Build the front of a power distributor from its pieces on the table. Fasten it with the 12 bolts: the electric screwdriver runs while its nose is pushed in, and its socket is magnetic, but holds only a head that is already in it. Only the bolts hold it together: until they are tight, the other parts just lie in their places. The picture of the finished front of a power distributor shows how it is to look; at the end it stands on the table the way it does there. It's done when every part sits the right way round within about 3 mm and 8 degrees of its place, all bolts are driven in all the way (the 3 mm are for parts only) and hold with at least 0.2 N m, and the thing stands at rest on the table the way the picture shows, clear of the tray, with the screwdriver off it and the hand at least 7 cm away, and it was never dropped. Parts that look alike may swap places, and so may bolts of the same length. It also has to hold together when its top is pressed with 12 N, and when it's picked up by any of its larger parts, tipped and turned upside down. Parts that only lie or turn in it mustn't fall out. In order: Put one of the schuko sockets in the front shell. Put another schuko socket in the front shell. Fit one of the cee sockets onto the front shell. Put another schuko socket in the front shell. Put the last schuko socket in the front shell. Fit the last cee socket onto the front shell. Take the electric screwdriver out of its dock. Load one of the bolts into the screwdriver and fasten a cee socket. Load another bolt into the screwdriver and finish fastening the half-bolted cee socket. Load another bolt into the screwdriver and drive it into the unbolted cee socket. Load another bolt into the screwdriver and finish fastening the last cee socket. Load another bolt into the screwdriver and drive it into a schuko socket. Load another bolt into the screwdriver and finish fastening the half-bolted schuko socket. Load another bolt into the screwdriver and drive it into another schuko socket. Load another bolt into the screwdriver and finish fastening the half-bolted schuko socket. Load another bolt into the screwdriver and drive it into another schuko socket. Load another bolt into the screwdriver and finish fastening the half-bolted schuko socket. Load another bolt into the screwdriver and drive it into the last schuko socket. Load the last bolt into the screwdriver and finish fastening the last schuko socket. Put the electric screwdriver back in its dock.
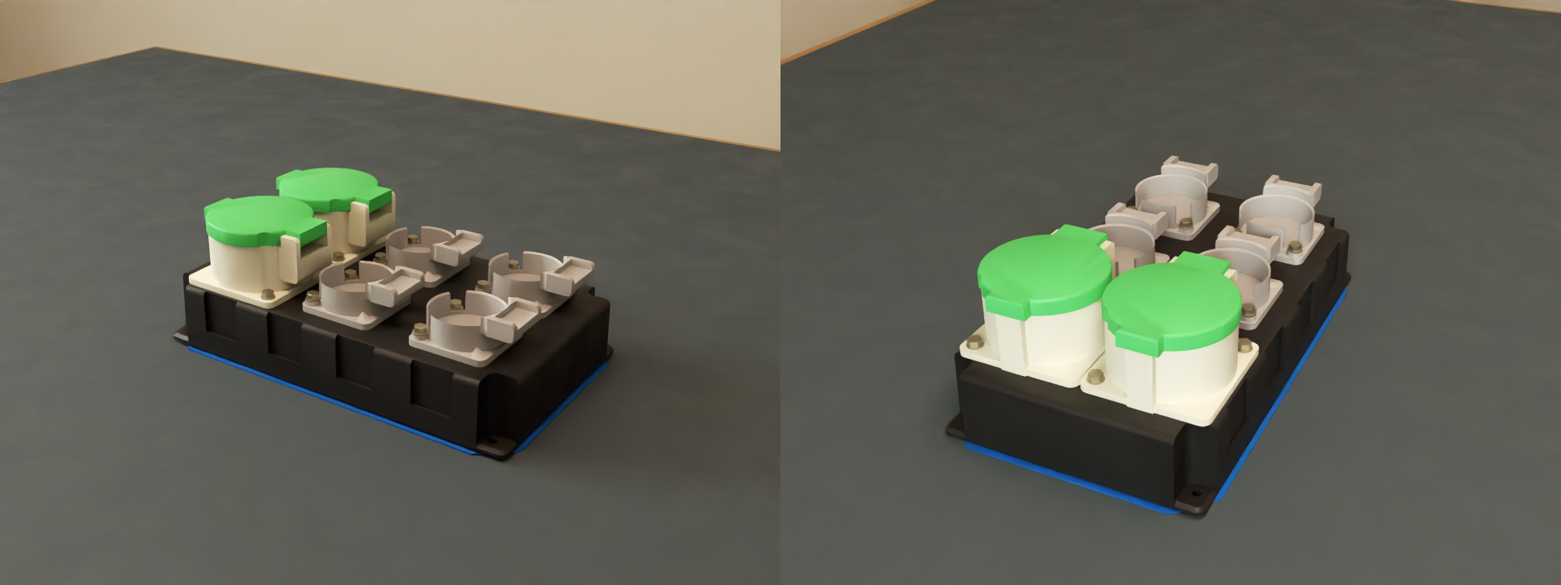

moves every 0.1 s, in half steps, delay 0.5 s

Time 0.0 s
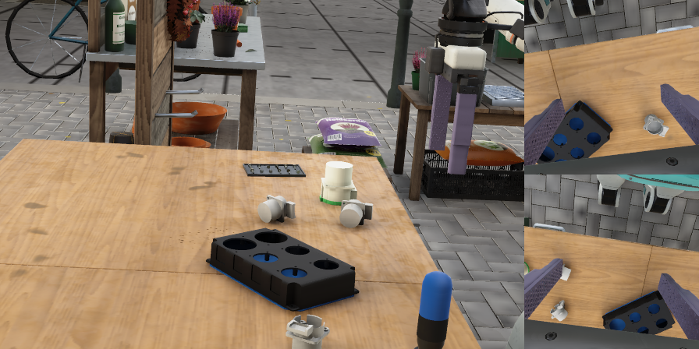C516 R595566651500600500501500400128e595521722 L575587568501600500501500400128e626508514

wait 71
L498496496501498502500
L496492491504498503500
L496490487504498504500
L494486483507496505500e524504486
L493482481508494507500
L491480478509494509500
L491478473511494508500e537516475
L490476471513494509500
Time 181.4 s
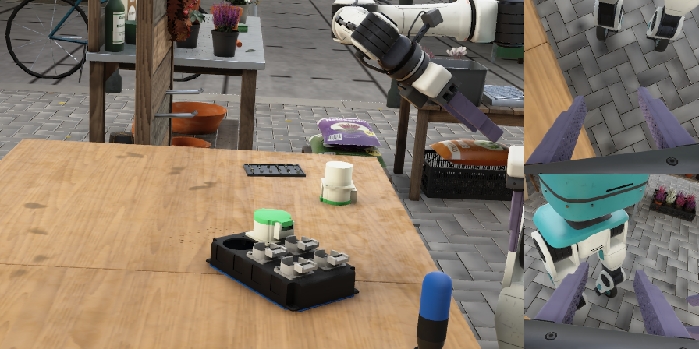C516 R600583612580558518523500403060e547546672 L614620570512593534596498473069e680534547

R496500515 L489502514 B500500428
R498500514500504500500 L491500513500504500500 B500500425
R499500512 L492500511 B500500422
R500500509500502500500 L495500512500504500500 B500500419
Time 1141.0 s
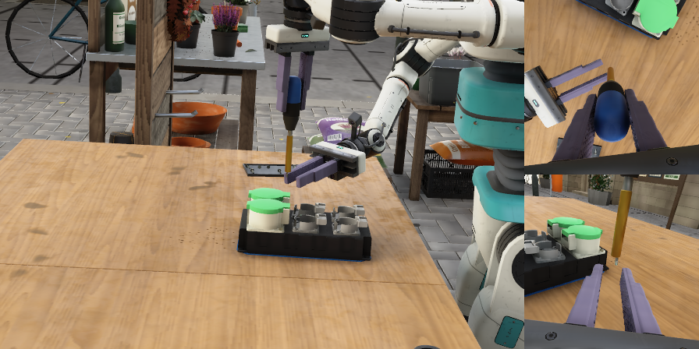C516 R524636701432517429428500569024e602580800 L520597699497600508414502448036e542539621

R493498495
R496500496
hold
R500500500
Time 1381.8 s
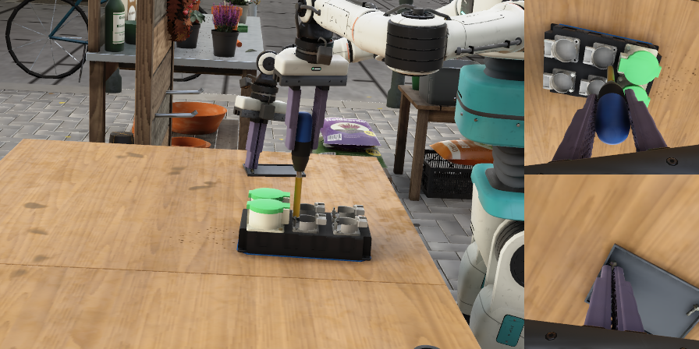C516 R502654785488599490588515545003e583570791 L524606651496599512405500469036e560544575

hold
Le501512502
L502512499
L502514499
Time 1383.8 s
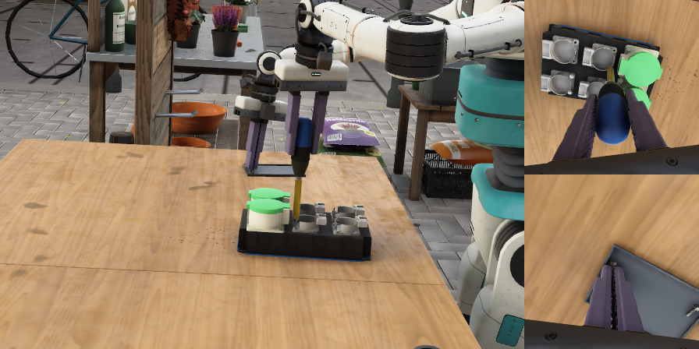C516 R502654785488599491588515545003e583570791 L524608651496599511405500469036e560546576

R511476445496476520500e542496535
R511480441496474524500 L502514499
R514484437497474526500
R514486437499474525500
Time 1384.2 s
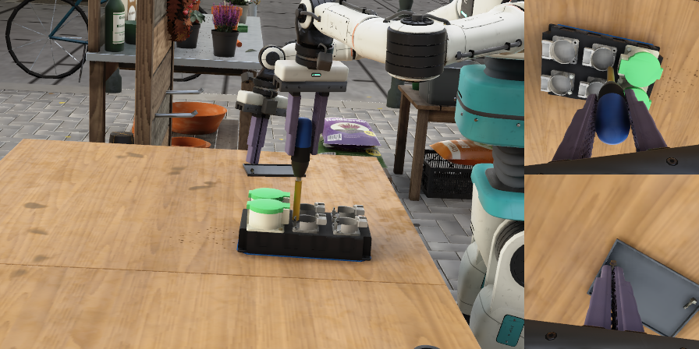C516 R503649784486599490586517547003e586569794 L524608651496599512405500469036e560546575

R512488438499474525500
R510488439500476527500
R512490438502476526500 L504514498
R513490440504476527500
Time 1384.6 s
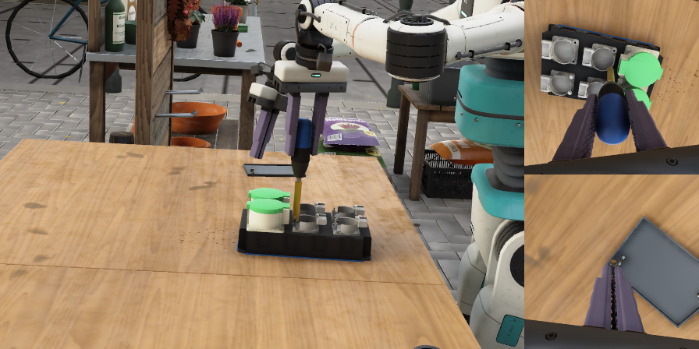C516 R505643773473595485574530560003e594568802 L524608651496599512405500469036e560546575

R513492440504478527500
R515492439505478529500 L502514499499502498500
R515492439505478529500
R513494440507480528500
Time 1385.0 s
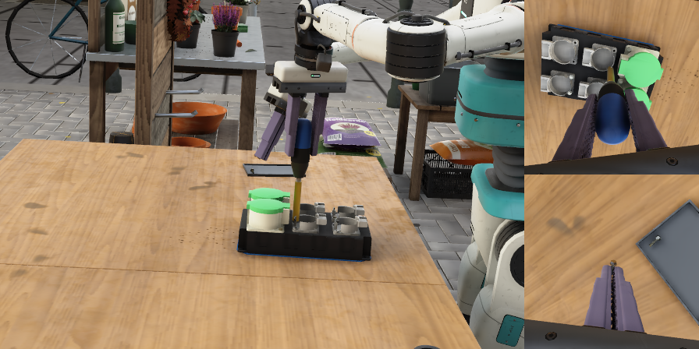C516 R508640759458588479554543573003e602569806 L524608651496599512405500469036e560546575

R513496440508480530500
R512496438509480531500
R513496440511482530500
R513498440511484530500
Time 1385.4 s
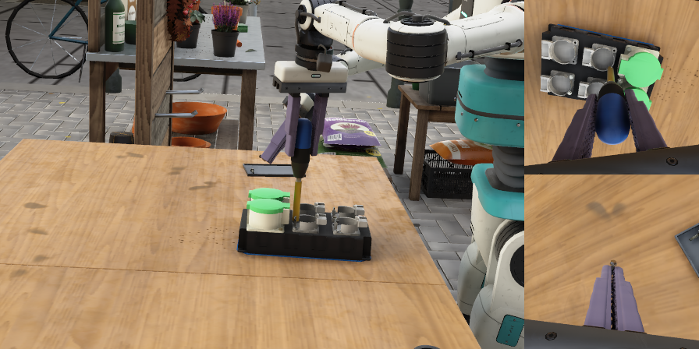C516 R511638746445579474531549582003e608572808 L524608651496599512405500469036e560546575

R515498439511484530500
R515500439512484530500
R514502442513486531500
R514502442513488531500 L504516498
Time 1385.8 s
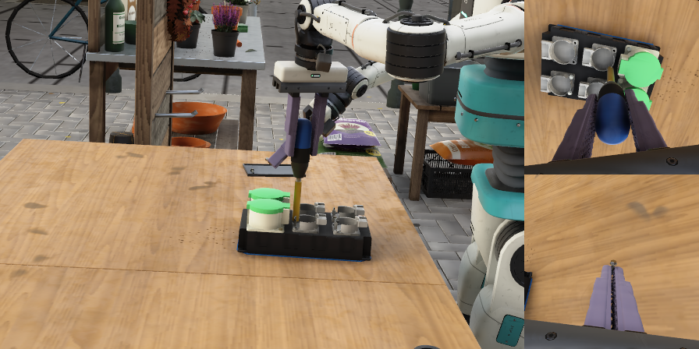C516 R514637733433567469507548588003e612577806 L524608651496599512405500469036e560546576

R515502441513490531500
R517504440516490532500
R515506441516490532500
R514506442516492532500
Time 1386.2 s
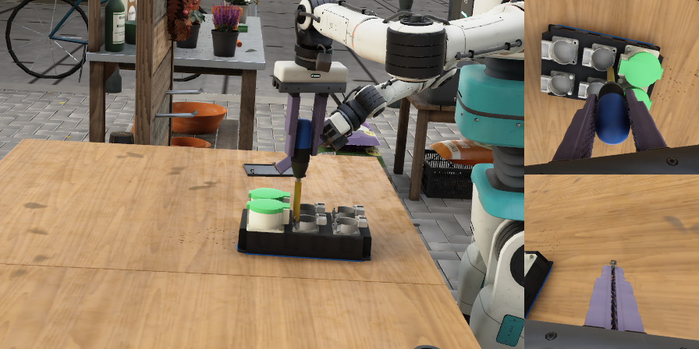C516 R518636720423554465486539591003e616587800 L524608651496599512405500469036e560546576

R510508444515494530500
R505510446513494527500
R491508455510496520500
R480506465506496513500
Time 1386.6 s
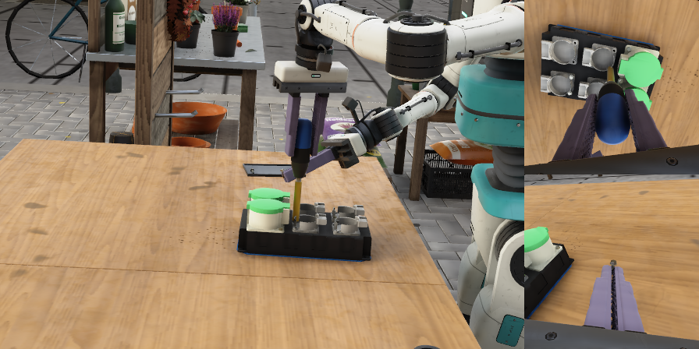C516 R521637707415538463470523593003e623598790 L524608651496599512405500469036e560546576

R479502479504498507500
R481502489
R487500495
hold
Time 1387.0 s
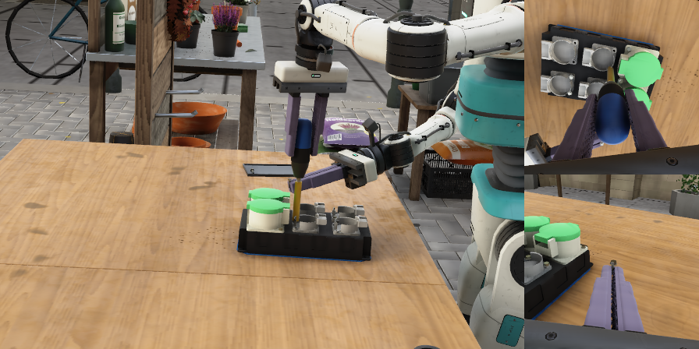C516 R523639694410523462462505592003e631607776 L524608651496599512405500469036e560546575

hold
hold
hold
hold
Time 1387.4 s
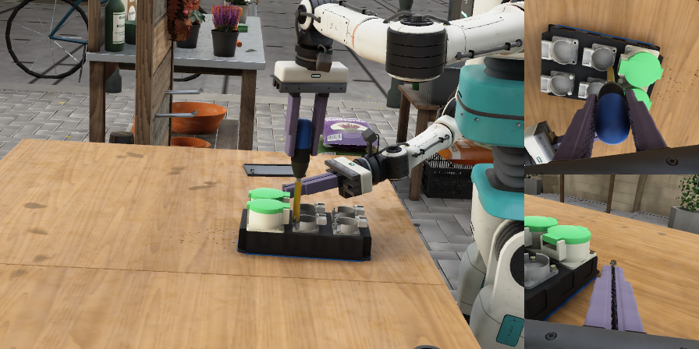C516 R520639689410518461461500592003e629610770 L524608651496599512405500469036e560546575

L502514499
L502512499
L502506499
L502498499
L502488499500500500500
L502482499
L500476500
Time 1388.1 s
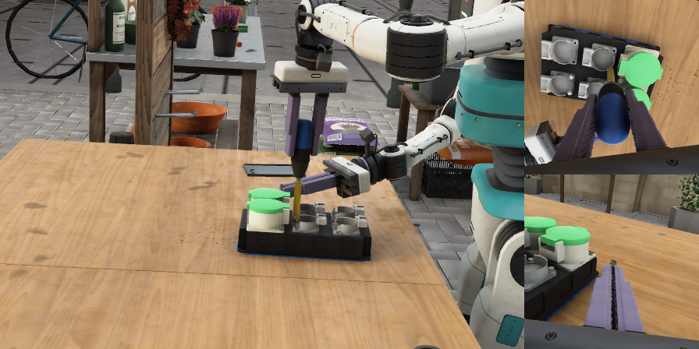C516 R519639689410518461461500592003e628610770 L524608651496599512405500469036e560546576

L501478502
L501488502
hold
hold
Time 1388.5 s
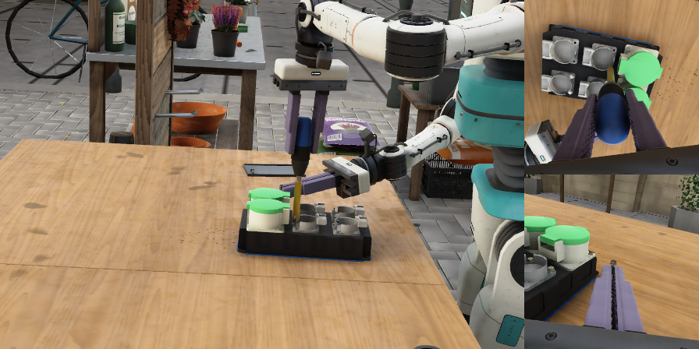C516 R519640689410518461461500592003e628610770 L524607651496599512405500469036e560546575

L500498500
hold
hold
hold
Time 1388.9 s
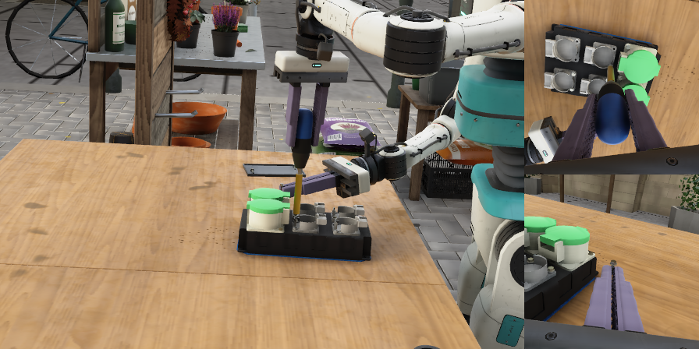C516 R519640689410518461461500592003e628610770 L525604652496599512405500469036e559544576

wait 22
L500494500
L500484500
L499470503
L497456508
L495450522
L494454541
L489464563
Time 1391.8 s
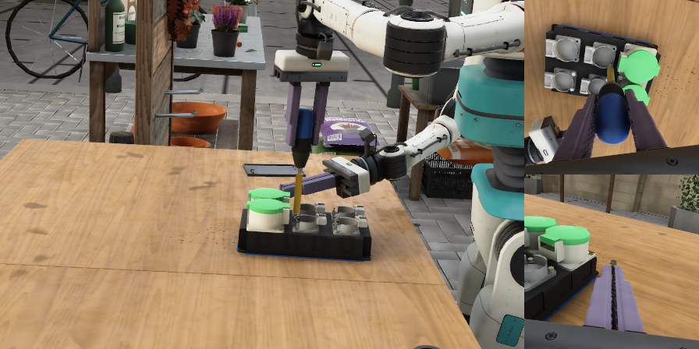C516 R519640689410518461461500592003e628610770 L525603651496599512405500469036e559544576

L484478581e459484570
L484490588
L485500592
L486508589
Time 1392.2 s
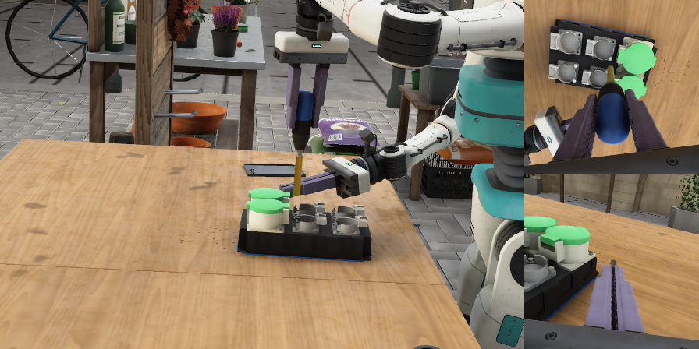C516 R519640689410518461461500592003e628610770 L524594655496599512405500469036e557541578

L485516583
L487520569
L492522551
L495520529
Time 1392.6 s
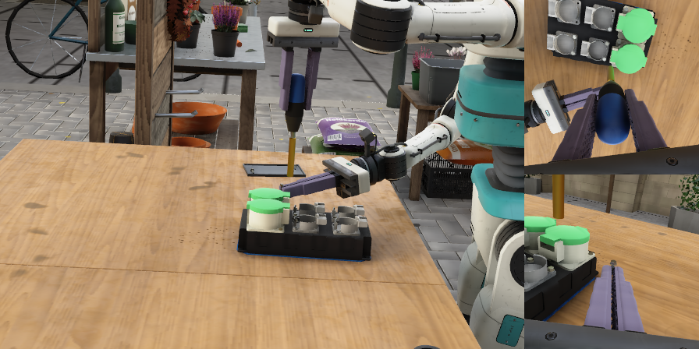C516 R519640689410518461461500592003e628610770 L521590672497599511405500469036e549538593

L499516512e498502510
L499508503
hold
hold
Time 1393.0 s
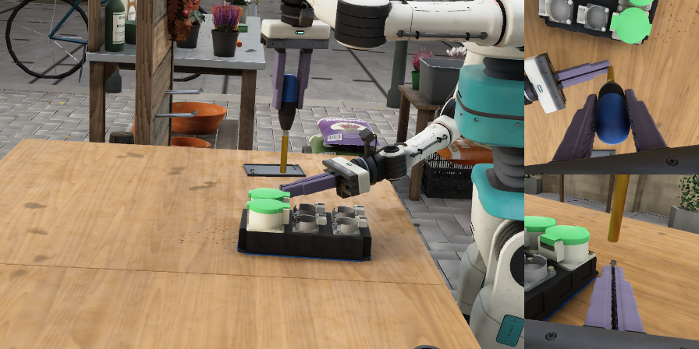C516 R519640689410518461461500592003e628610770 L518594689497599511405500469036e544539609

hold
hold
hold
hold
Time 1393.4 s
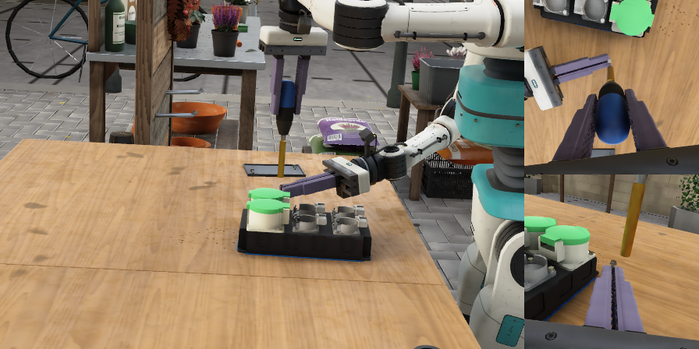C516 R519640689410518461461500592003e628610770 L517597692496599512405500469036e543541613

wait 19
L501500497500498500500
L504504489500486500500
L506508481499474498500
L504510485499468498500
L502508495500468500500
L500506500500466500500
L500504500500472500500
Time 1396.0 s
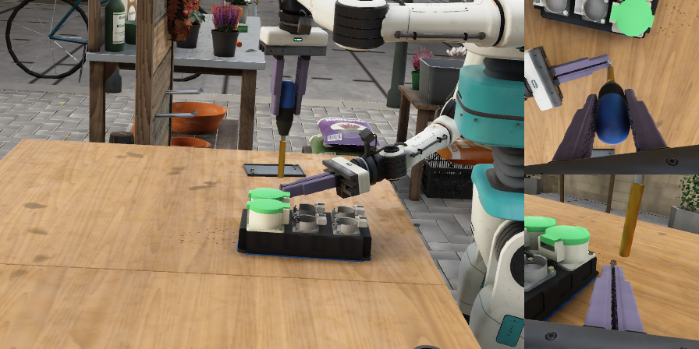C516 R519640689410518461461500592003e628610770 L517598691496599511405500468036e543541613

L500502500500508500500
L501502502500548500500
L500500500500566500500e500496496
Re501500497 L501500497500570500500
